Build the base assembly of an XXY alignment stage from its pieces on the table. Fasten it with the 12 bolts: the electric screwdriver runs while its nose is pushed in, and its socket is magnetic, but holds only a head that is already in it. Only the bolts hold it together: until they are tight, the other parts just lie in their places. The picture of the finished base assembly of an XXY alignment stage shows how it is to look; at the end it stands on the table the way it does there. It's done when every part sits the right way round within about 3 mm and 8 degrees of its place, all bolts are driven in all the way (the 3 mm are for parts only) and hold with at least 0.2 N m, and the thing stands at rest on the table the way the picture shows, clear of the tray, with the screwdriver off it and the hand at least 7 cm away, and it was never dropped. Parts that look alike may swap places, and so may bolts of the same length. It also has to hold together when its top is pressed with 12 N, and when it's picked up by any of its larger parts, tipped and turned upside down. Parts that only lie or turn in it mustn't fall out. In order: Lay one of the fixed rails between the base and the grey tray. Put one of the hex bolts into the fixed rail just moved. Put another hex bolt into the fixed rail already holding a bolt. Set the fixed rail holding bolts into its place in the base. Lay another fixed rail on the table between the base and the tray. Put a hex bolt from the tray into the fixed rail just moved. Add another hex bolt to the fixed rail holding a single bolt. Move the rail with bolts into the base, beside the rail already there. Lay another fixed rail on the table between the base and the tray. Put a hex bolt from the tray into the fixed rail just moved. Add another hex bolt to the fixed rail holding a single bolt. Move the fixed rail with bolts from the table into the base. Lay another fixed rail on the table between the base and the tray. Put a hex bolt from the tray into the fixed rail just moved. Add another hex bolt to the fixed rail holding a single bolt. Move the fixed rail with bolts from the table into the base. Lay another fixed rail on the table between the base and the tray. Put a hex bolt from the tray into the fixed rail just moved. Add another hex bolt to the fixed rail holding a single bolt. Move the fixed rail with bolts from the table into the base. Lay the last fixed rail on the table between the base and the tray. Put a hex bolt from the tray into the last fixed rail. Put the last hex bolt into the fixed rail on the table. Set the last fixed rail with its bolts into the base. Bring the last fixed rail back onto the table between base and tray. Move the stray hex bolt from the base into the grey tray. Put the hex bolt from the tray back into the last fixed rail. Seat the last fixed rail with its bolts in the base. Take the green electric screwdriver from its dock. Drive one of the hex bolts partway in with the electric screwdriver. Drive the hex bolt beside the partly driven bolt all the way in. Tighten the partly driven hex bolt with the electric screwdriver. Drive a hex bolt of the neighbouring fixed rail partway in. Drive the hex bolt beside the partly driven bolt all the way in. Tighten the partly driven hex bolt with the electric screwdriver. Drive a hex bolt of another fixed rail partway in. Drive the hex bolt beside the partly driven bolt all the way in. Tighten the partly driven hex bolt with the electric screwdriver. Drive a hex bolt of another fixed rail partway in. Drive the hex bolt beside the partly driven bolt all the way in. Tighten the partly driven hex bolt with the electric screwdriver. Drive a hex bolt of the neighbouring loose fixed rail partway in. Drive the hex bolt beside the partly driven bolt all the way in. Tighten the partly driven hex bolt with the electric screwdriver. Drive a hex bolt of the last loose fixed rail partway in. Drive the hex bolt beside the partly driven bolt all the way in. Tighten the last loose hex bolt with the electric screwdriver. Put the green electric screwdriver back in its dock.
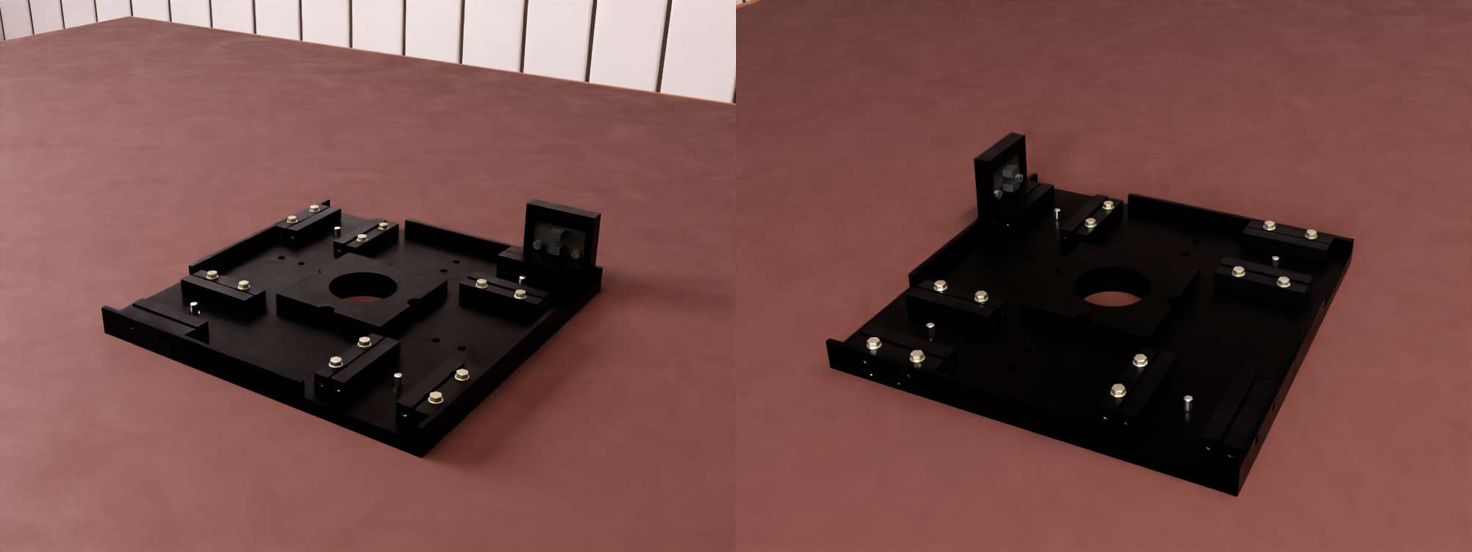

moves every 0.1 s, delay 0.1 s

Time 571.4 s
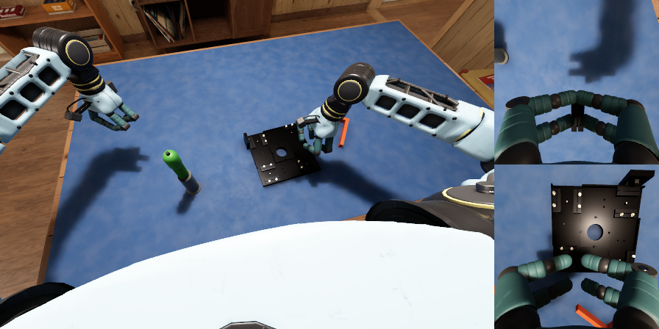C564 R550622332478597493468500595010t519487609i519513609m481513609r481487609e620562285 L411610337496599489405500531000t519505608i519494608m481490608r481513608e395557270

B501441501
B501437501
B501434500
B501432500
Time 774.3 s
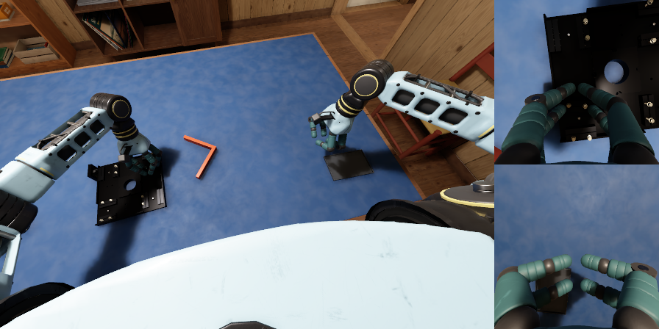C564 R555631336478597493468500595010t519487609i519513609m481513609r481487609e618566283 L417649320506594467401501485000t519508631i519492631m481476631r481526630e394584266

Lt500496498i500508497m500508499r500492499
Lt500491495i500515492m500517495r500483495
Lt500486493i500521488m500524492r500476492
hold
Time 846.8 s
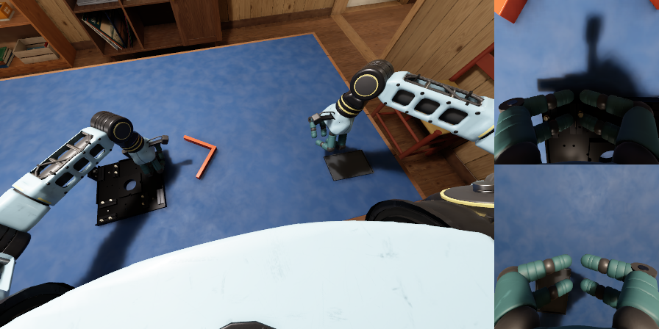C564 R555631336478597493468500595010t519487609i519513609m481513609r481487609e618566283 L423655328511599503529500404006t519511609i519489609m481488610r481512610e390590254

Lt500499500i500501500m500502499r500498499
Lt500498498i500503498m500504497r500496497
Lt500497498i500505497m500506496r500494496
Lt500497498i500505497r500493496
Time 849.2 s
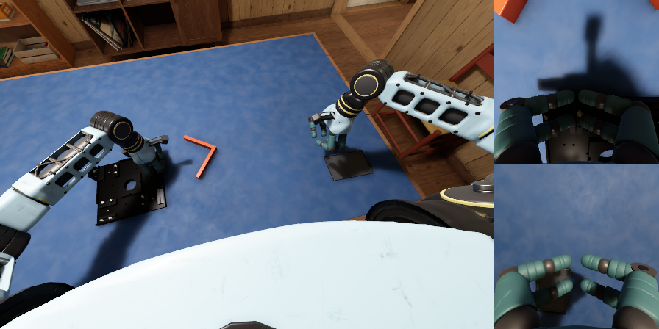C564 R555631336478597493468500595010t519487609i519513609m481513609r481487609e618566283 L423655328511599503529500404003t519509609i519490609m481489610r481511609e390590255

Lr500497499
Lr500497499
Lm500503499
hold
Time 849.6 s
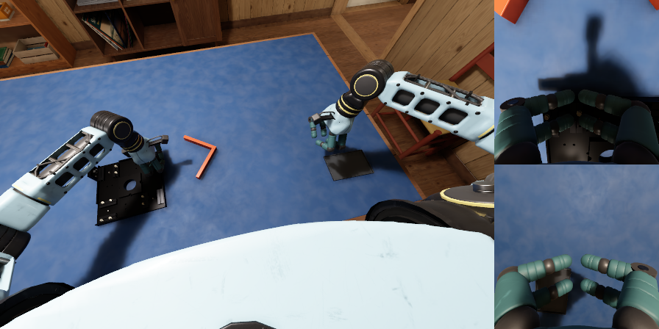C564 R555631336478597493468500595010t519487609i519513609m481513609r481487609e618566283 L423655328511599503529500404003t519509609i519490609m481489609r481511609e390590255

hold
Lm500504499
Lr500497499
hold
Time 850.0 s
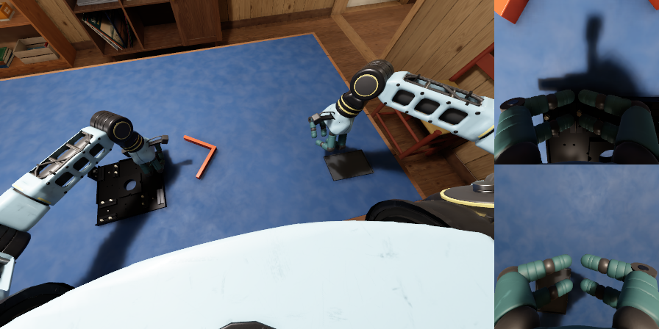C564 R555631336478597493468500595010t519487609i519513609m481513609r481487609e618566283 L423655328511599503529500404003t519509609i519490609m481489609r481511609e390590255

Lm500504499r500496499
hold
hold
Lr500496498
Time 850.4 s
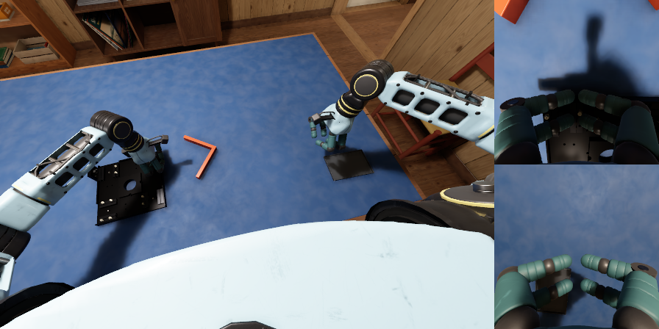C564 R555631336478597493468500595010t519487609i519513609m481513609r481487609e618566283 L423655328511599503529500404003t519509609i519490609m481489610r481511610e390589255

Lm500504498
hold
hold
Lm500505498
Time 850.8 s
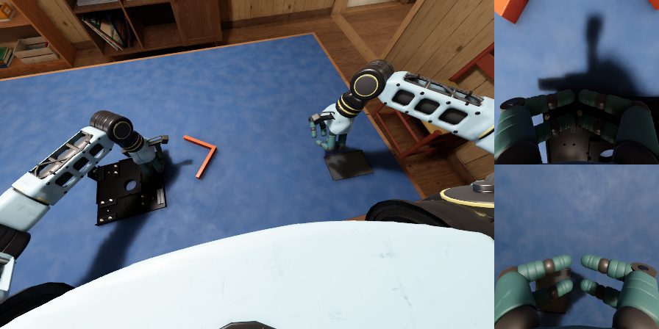C564 R555631336478597493468500595010t519487609i519513609m481513609r481487609e618566283 L423655328511599503529500404003t519509609i519490609m481489610r481511610e390590255

Lm500504498
hold
hold
hold
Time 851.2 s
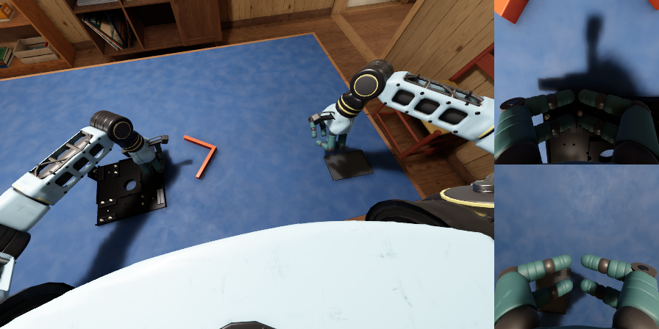C564 R555631336478597493468500595010t519487609i519513609m481513609r481487609e618566283 L423655328511599503529500404003t519509609i519490609m481489609r481511610e390589255

Lm500503499r500497499
hold
Lr500497499
hold
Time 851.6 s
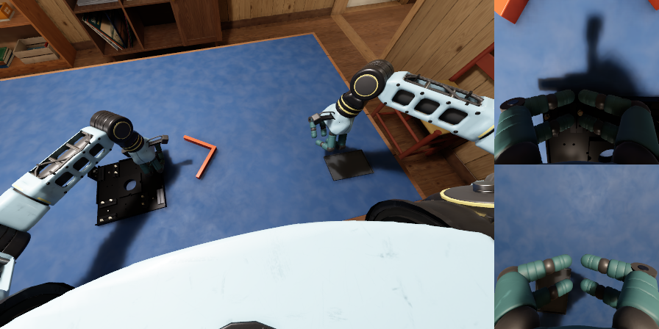C564 R555631336478597493468500595010t519487609i519513609m481513609r481487609e618566283 L423655328511599503529500404003t519509609i519490609m481489609r481511609e390590255

hold
hold
hold
hold
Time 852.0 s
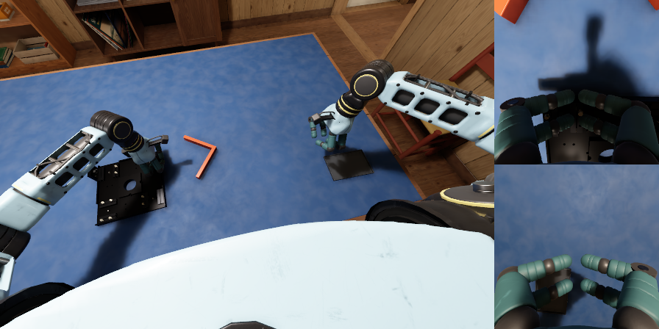C564 R555631336478597493468500595010t519487609i519513609m481513609r481487609e618566283 L423655328511599503529500404003t519509609i519490609m481489609r481511610e390589255

hold
hold
hold
hold
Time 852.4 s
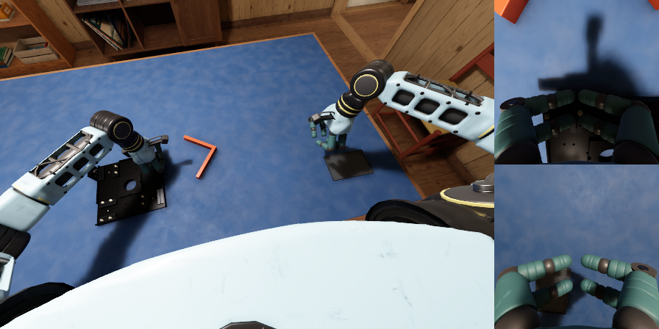C564 R555631336478597493468500595010t519487609i519513609m481513609r481487609e618566283 L423655328511599503529500404003t519509609i519490609m481489610r481511610e390590255

hold
hold
hold
hold
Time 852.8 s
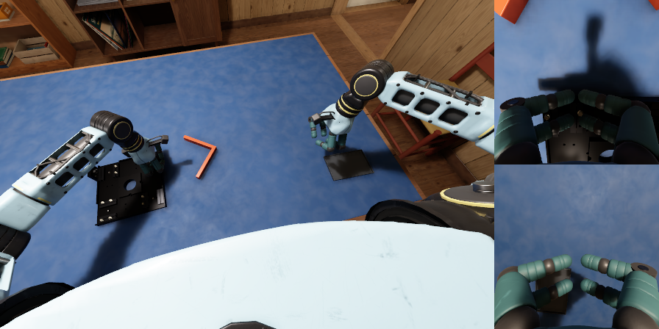C564 R555631336478597493468500595010t519487609i519513609m481513609r481487609e618566283 L423655328511599503529500404003t519509609i519490609m481489609r481511609e390590255

Lm500504498r500496498
hold
hold
Lr500495498
